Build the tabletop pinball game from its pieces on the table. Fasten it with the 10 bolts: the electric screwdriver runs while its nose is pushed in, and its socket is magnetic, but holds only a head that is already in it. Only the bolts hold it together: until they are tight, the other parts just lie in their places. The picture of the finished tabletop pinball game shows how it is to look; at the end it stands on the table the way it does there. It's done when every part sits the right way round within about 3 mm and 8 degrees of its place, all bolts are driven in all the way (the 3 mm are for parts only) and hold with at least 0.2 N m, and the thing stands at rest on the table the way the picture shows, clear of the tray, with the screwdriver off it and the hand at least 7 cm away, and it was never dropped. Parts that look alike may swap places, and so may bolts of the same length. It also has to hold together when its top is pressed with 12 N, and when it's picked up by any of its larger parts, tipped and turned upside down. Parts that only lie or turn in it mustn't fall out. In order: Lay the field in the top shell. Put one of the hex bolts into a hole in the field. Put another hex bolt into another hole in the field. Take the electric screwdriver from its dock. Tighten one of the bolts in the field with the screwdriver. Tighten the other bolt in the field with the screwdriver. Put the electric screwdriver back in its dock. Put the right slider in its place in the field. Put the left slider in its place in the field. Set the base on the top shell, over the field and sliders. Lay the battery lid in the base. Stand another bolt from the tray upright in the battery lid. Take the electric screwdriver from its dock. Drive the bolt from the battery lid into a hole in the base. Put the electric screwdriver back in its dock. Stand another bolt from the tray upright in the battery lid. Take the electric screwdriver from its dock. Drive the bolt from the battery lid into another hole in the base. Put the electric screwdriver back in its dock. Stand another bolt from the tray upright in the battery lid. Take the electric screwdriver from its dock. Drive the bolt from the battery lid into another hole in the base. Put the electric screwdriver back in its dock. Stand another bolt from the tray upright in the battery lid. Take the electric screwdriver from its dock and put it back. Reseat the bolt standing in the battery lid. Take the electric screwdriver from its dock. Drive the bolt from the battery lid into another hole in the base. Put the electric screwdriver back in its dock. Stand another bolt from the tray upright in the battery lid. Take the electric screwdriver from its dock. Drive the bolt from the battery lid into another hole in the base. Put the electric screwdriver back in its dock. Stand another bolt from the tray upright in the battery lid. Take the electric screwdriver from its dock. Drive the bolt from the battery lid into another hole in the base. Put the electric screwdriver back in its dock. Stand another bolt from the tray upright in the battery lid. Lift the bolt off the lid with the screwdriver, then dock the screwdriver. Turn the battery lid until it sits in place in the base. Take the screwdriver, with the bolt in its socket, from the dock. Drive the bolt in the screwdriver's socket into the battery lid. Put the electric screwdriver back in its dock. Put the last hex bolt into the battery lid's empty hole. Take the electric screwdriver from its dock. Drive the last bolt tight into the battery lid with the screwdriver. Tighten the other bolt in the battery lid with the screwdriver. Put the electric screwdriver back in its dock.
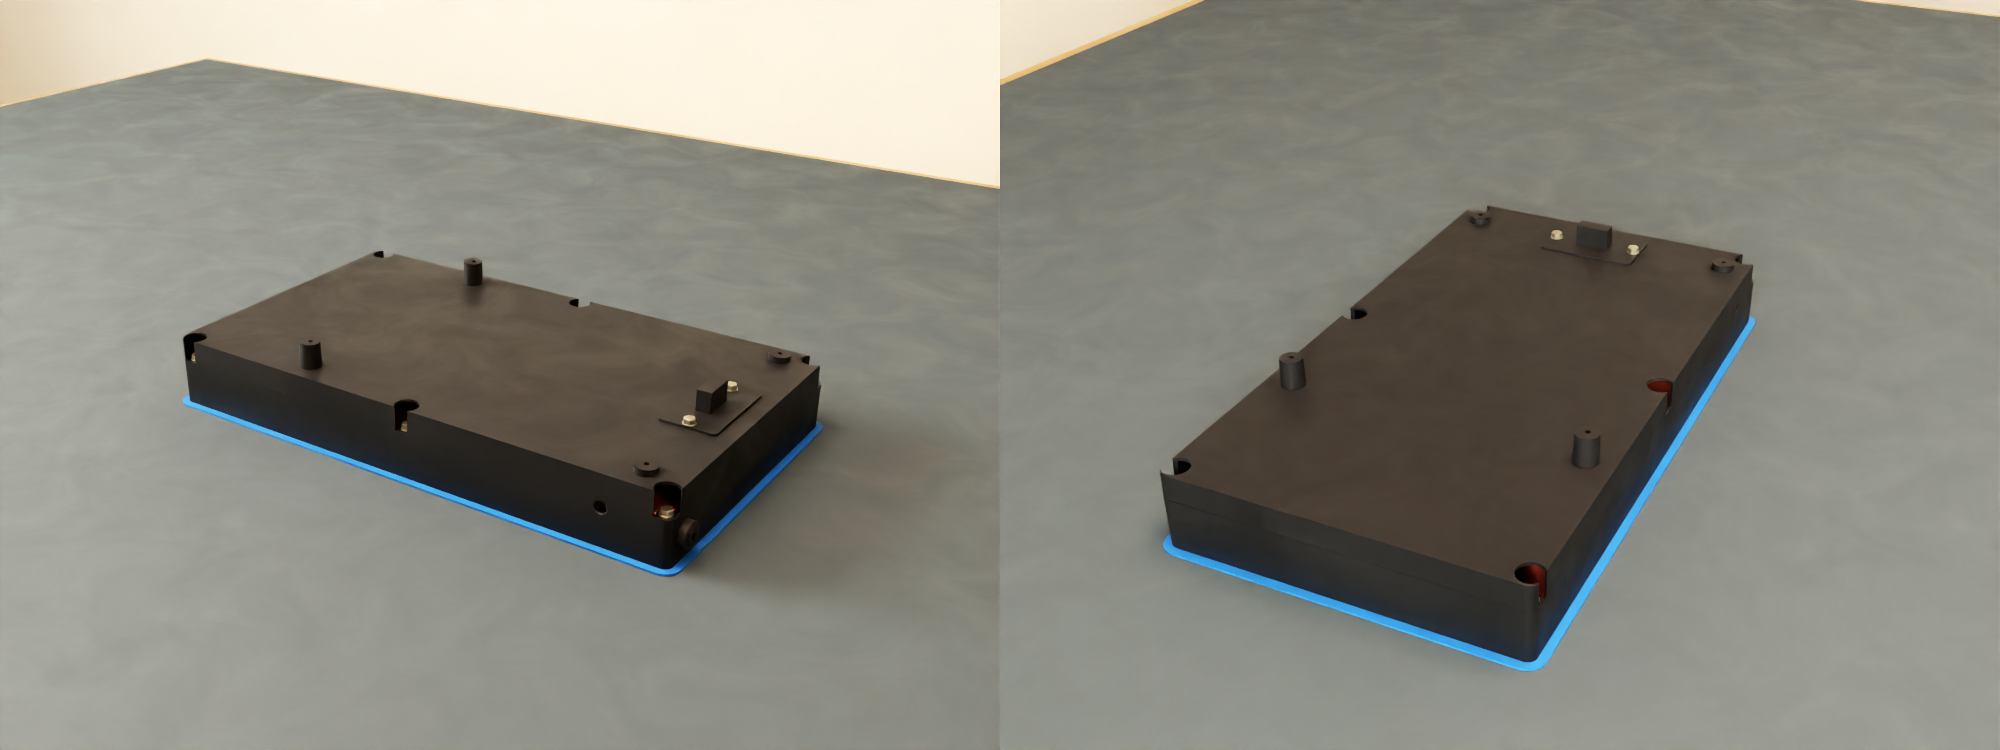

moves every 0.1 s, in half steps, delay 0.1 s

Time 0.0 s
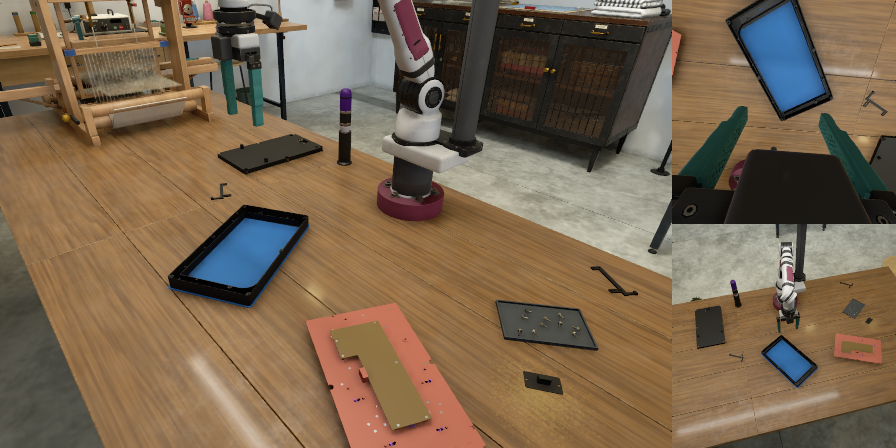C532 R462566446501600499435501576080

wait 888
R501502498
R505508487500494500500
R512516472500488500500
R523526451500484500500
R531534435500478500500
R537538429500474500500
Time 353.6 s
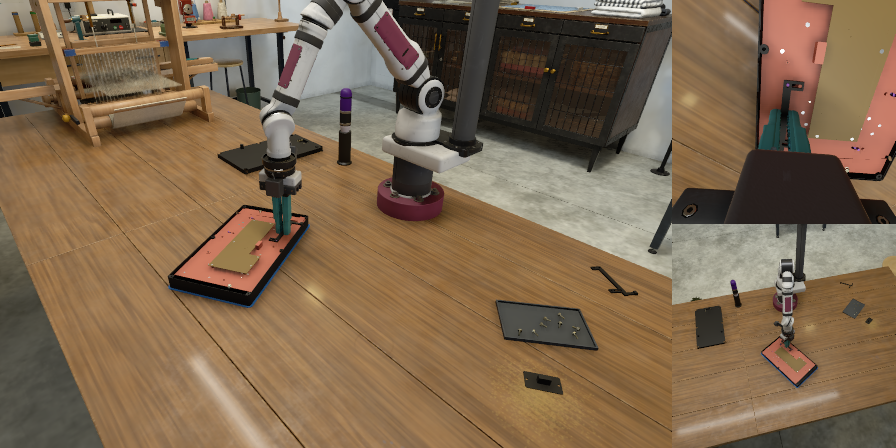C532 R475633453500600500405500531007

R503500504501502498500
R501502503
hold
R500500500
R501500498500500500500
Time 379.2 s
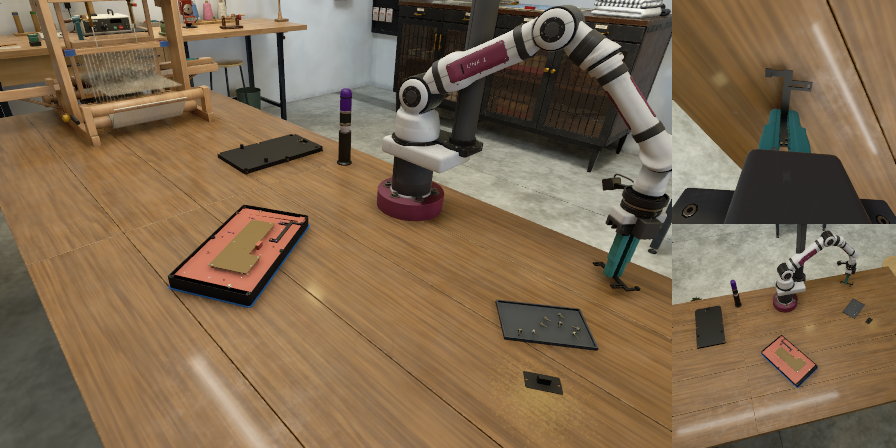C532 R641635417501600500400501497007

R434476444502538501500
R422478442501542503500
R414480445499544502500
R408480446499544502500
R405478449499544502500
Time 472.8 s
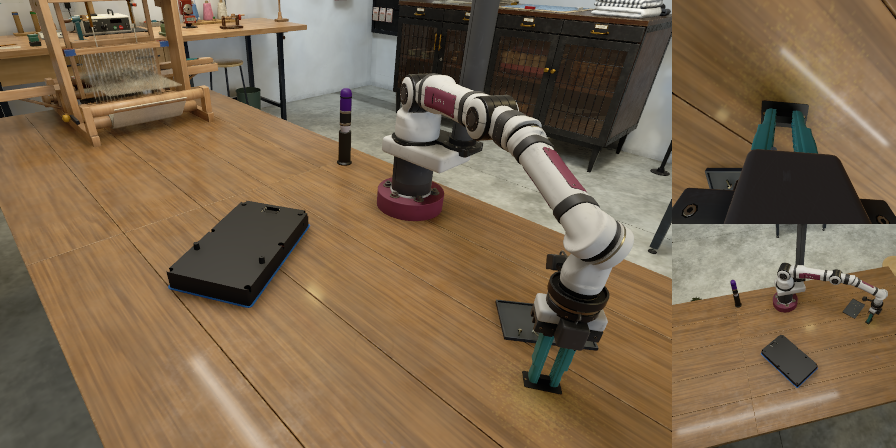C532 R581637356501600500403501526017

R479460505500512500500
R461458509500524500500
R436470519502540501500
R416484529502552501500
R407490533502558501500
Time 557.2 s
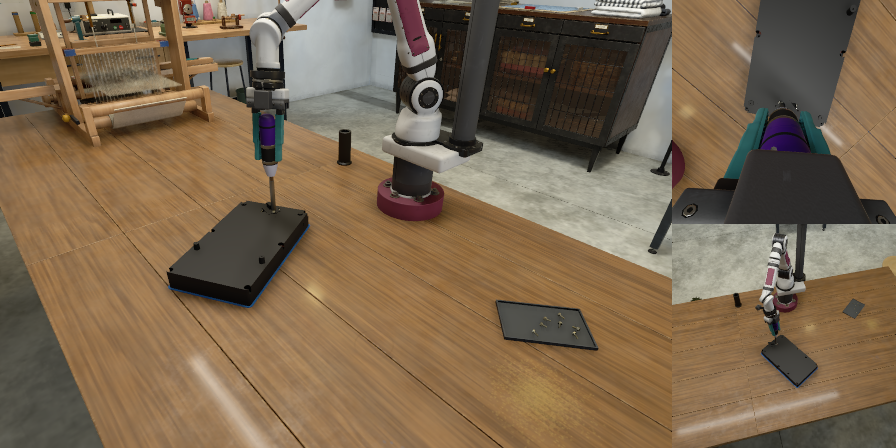C532 R467596466497598480402501520034

R501502498
hold
R500502500
hold
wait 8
R501502498500490500500
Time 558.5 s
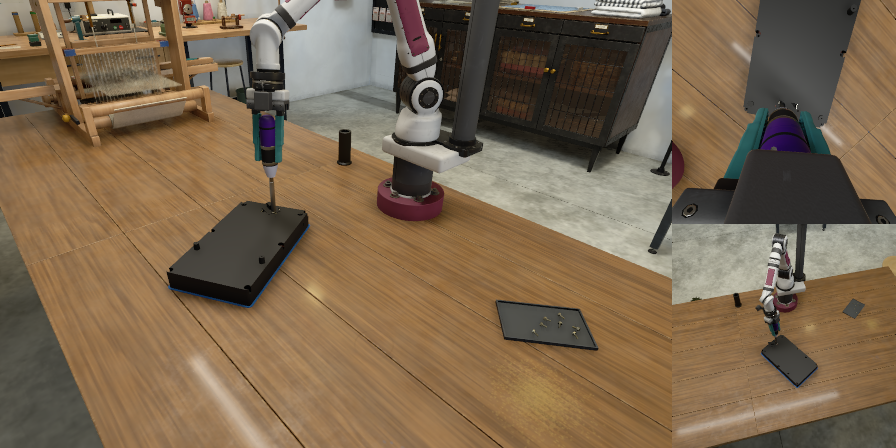C532 R467596466497598480402501520034

R503502499500468500500
R504502497500450500500
R504504500500444500500
R502500501500466500500
R500498500500510500500
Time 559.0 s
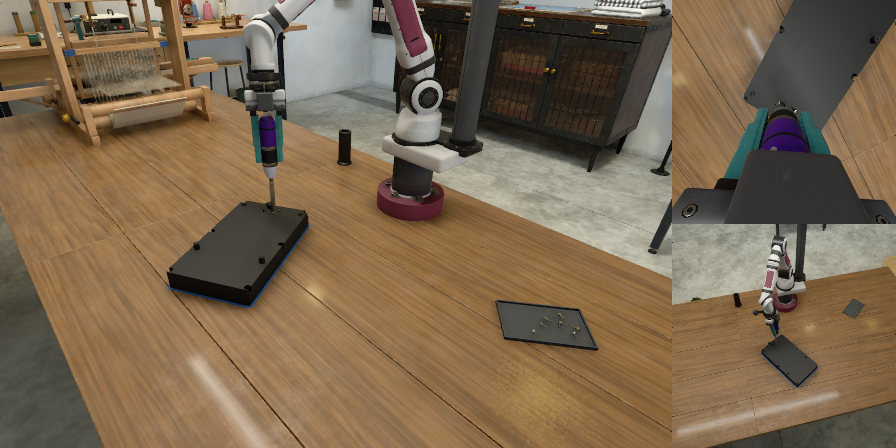C532 R468596466504598480401501485034

R496500498500542500500
R496500500500554500500
R495498502500556500500
R496498503500554500500
R496496503500554500500
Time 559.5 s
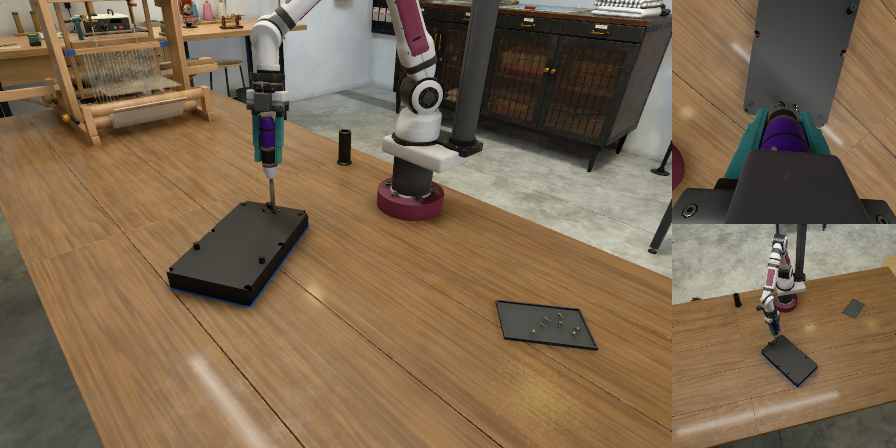C532 R467596466496598480404501526034

R497496501500554500500
R498496499500532500500
R501498498500490500500
R501498498500458500500
R503498499500446500500
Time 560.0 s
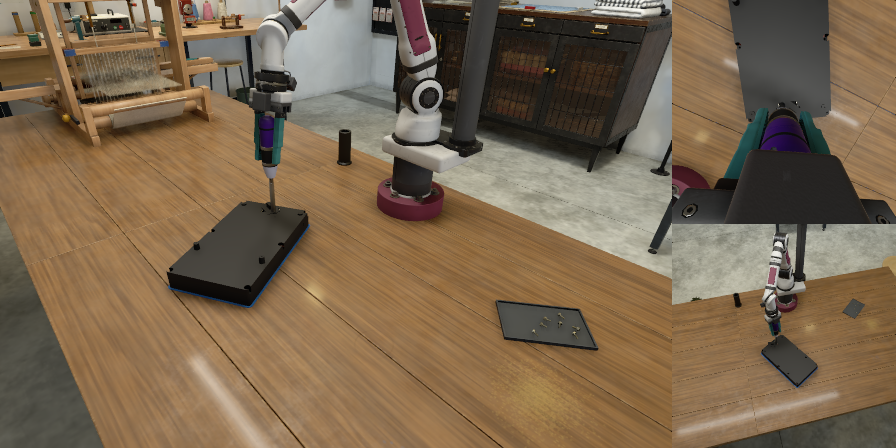C532 R467596466492598481410501544034

R503498499500456500500
R503498499500478500500
R500498500
hold
hold
hold
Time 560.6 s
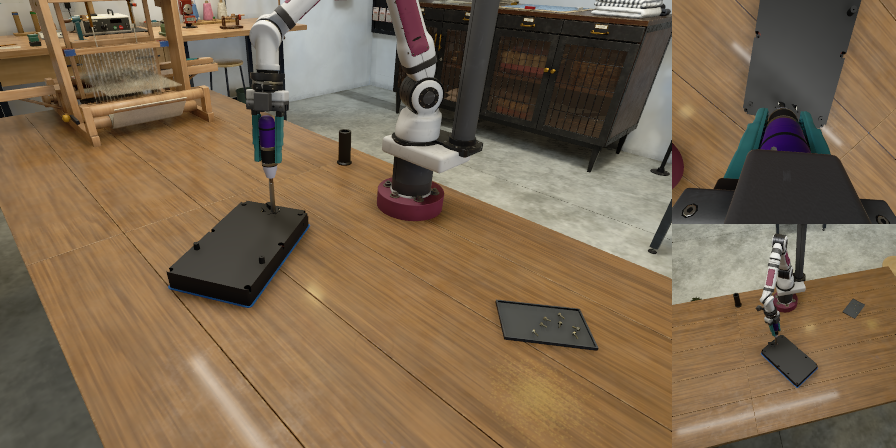C532 R467596466497598480402501520034

hold
hold
hold
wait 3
R500498500500498500500
R503498499500482500500
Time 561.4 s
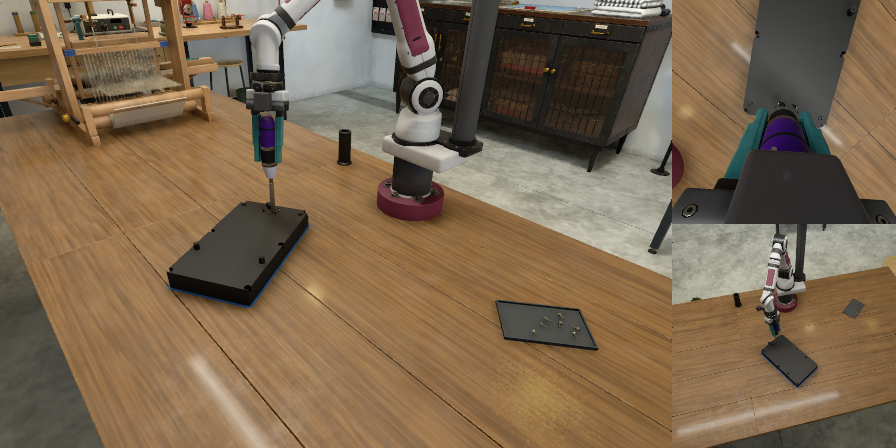C532 R467596466497598480402501520034

R503500499500460500500
R503500499500448500500
R504498500500448500500
R502500501500482500500
R499500502500528500500
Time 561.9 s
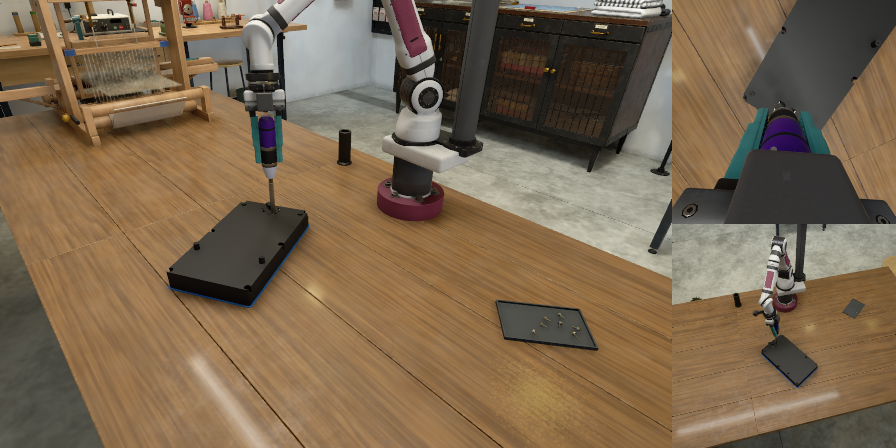C532 R468596465504598480401501484034

R497498501500550500500
R497498501500554500500
R497498501500554500500
R496500500500556500500
R496498503501554498500
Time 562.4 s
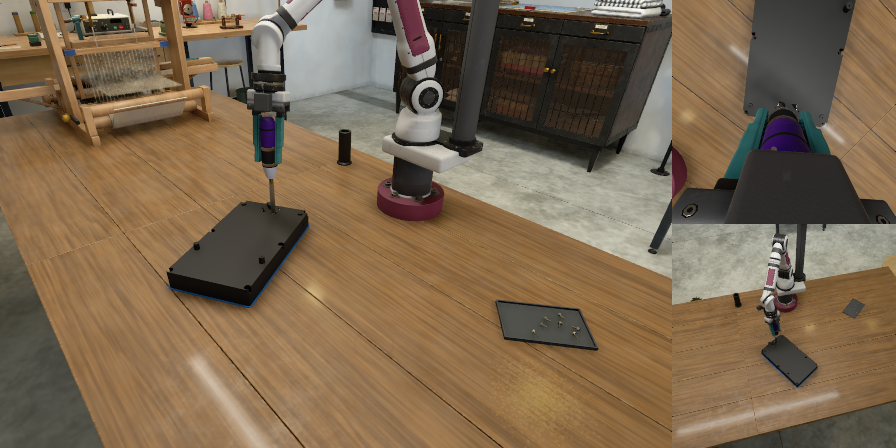C532 R467596466495598480405501530034

R498496504500550500500
R500496500500518500500
R501498498500474500500
R503498499500450500500
R504498500500446500500
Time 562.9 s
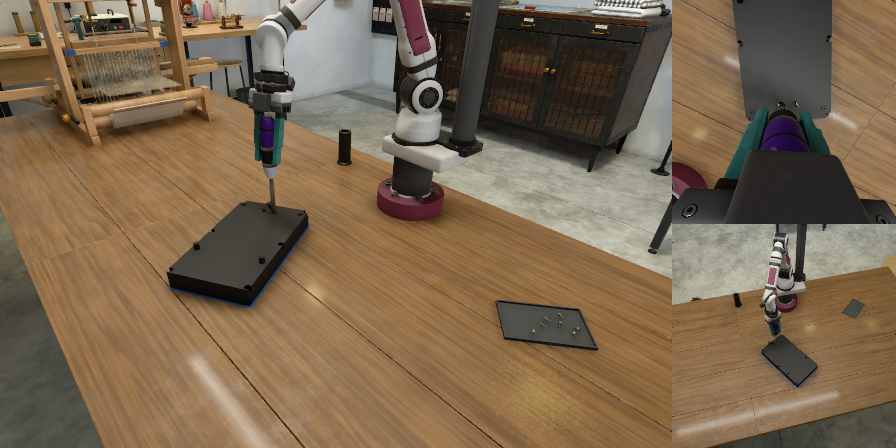C532 R467596466493598481409501541034

R503498499500464500500
hold
hold
hold
hold
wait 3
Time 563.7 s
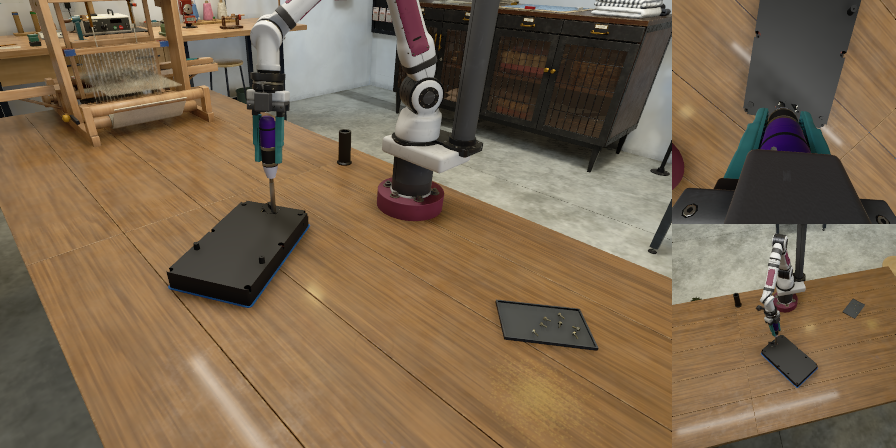C532 R467596466497598480402501521034

hold
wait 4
R500492500
R500484500
R501476498
R501474498
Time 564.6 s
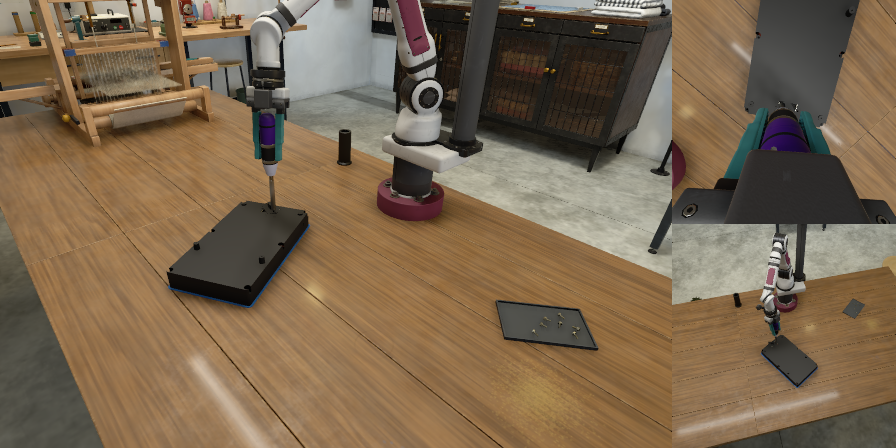C532 R468594466497598480402501521034

R502472501
R502476501
R500486500
hold
hold
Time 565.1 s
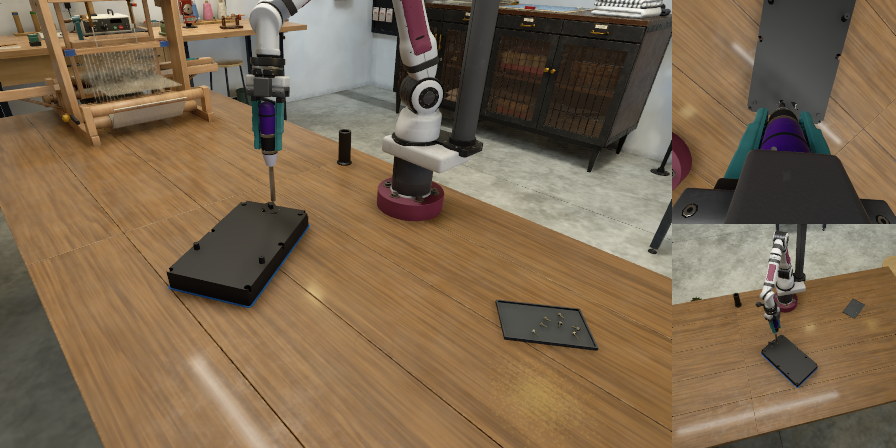C532 R468589466497598480402501521034

hold
hold
hold
hold
hold
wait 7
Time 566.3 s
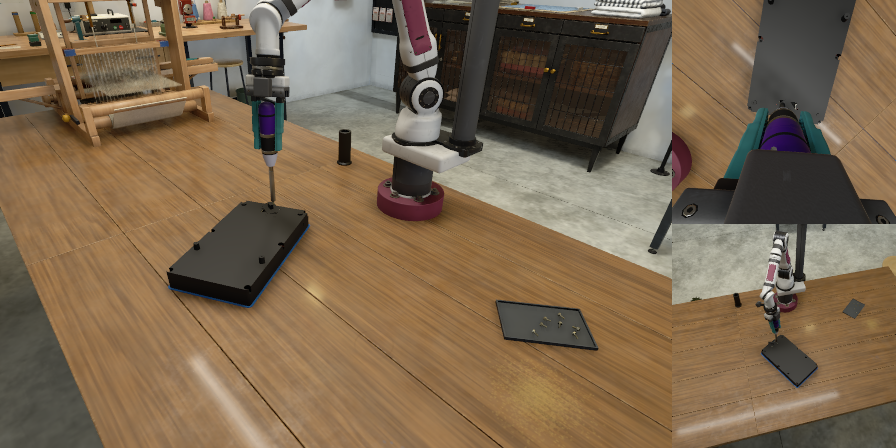C532 R468589466497598480402501521034

hold
hold
hold
hold
hold
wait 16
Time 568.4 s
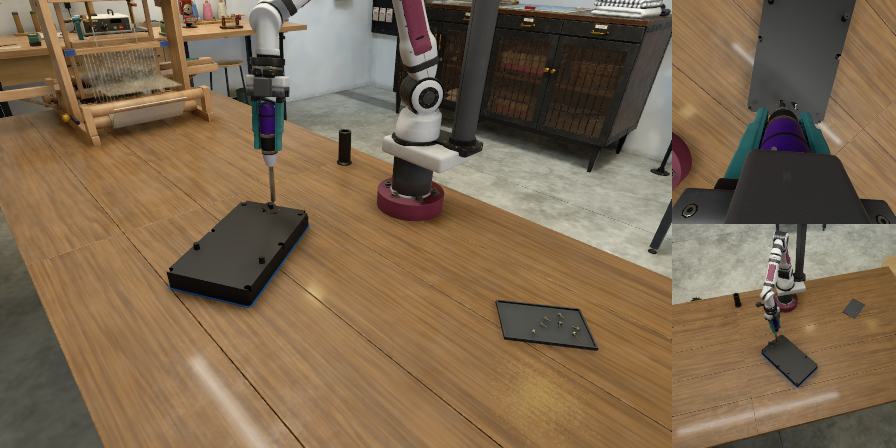C532 R468589466497598480402501521034

hold
hold
hold
hold
hold
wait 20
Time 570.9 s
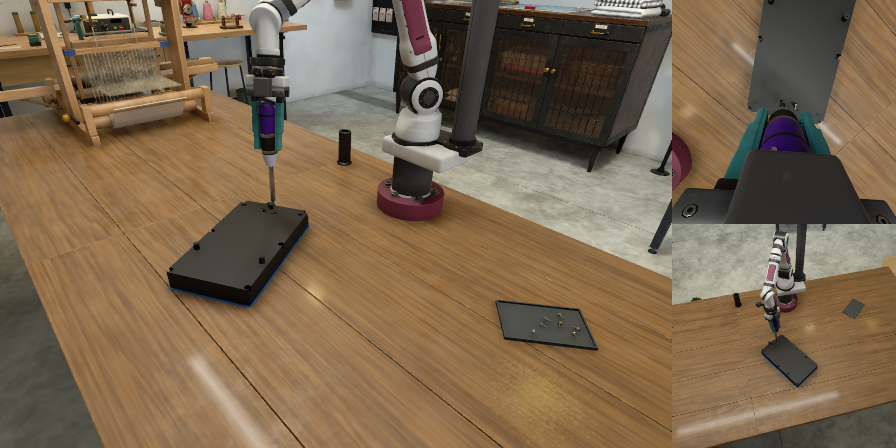C532 R468589466497598480402501521034

hold
hold
hold
hold
hold
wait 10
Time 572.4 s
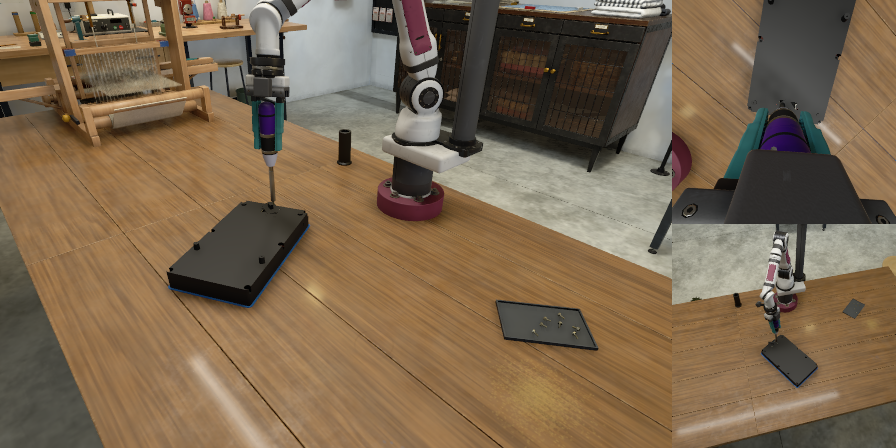C532 R468589466497598480402501521034

hold
hold
hold
hold
hold
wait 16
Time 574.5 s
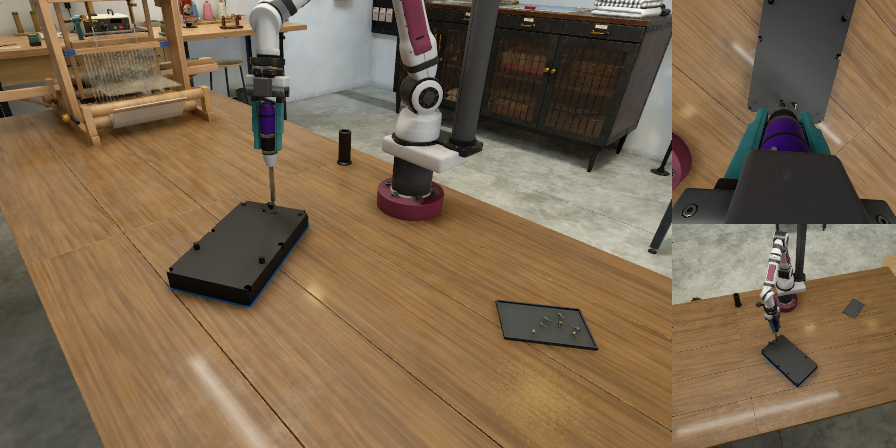C532 R468589466497598480402501521034

hold
hold
hold
hold
hold
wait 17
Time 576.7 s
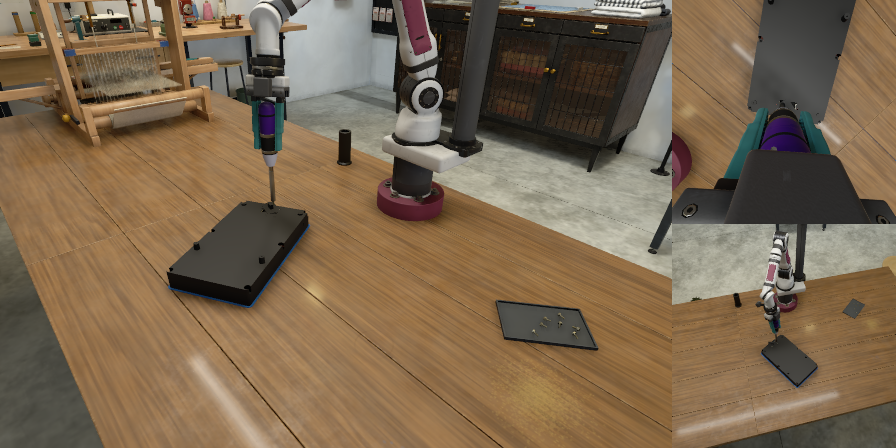C532 R468589466497598480402501521034

hold
hold
hold
hold
hold
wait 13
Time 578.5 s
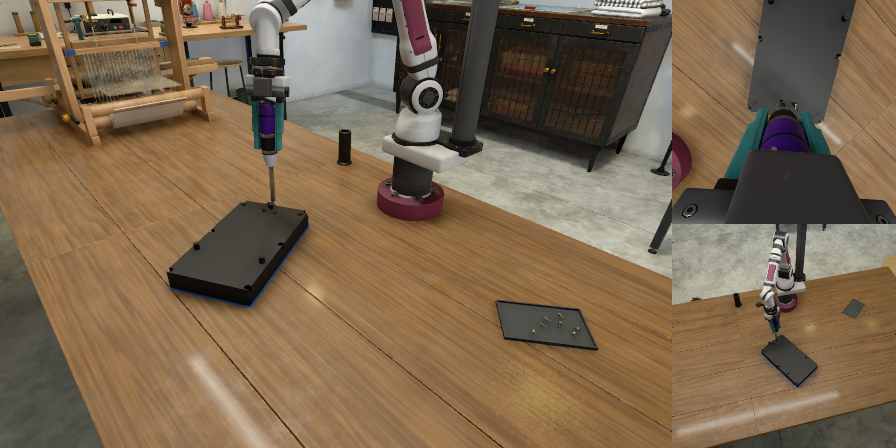C532 R468589466497598480402501521034

hold
hold
hold
hold
hold
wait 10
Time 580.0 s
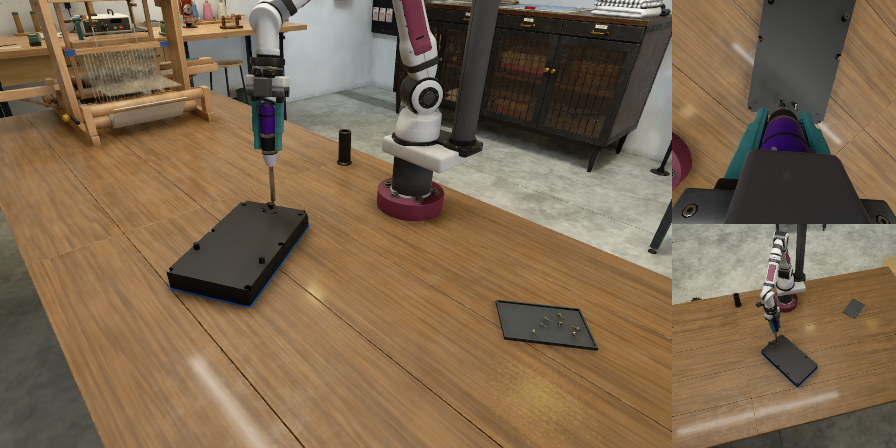C532 R468589466497598480402501521034

hold
hold
hold
hold
hold
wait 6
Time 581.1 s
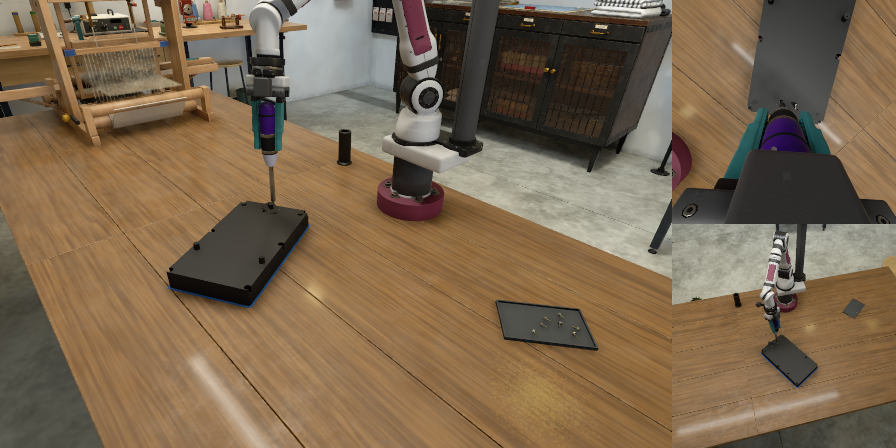C532 R468589466497598480402501521034

hold
hold
hold
hold
hold
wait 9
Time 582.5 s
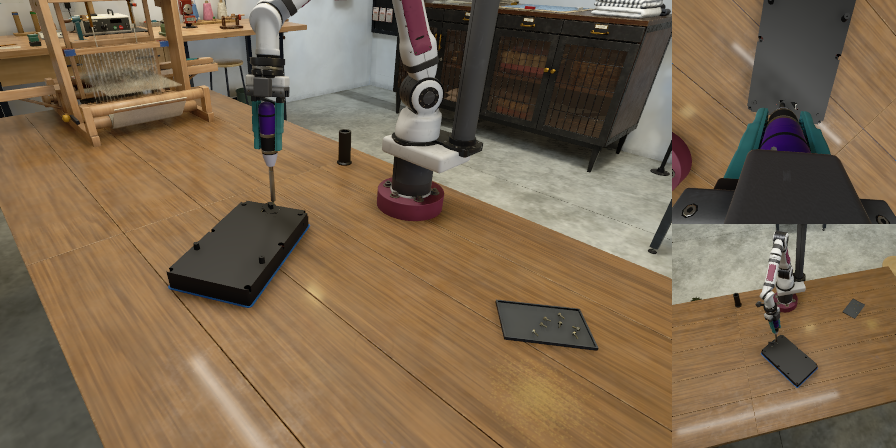C532 R468589466497598480402501521034

hold
hold
hold
hold
hold
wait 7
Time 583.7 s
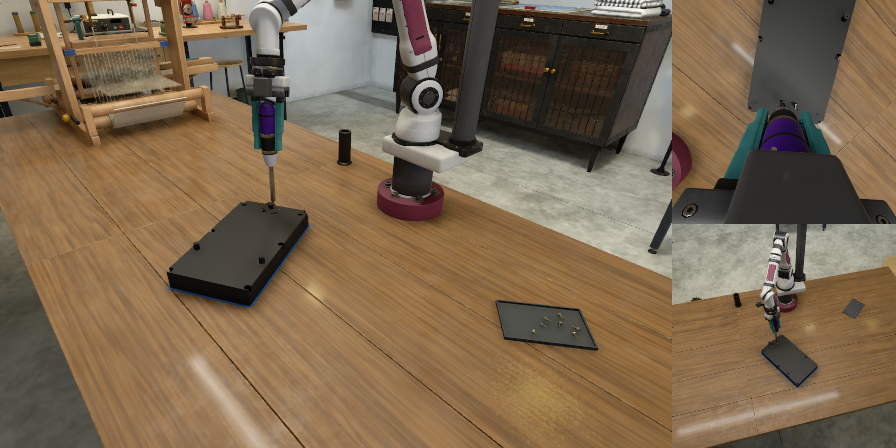C532 R468589466497598480402501521034

hold
hold
hold
hold
hold
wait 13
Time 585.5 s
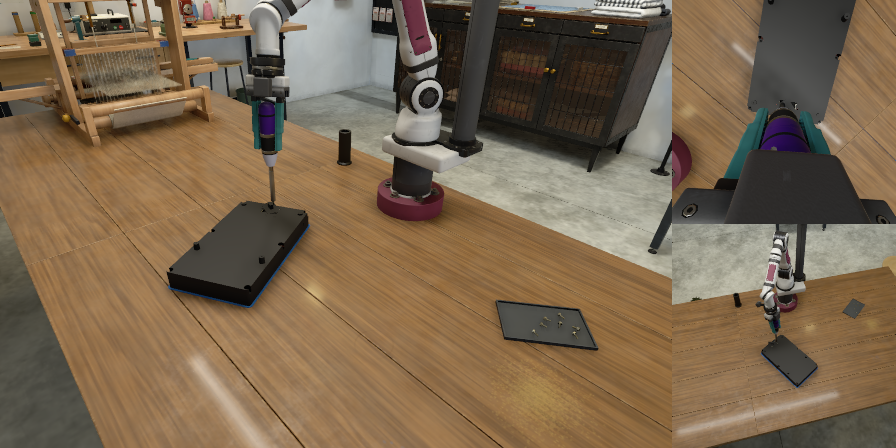C532 R468589466497598480402501521034

hold
hold
hold
hold
hold
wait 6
